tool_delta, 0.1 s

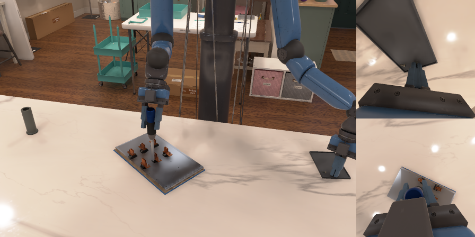R -92 568 891, -11 86 -50, -97 1 24, 35. L 542 728 841, -21 95 -25, 76 -1 -65, 2. Camera 747, 0 52 85, 100 0 0

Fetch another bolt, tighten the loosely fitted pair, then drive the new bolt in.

R499499500500501500465 L500499501500500500504
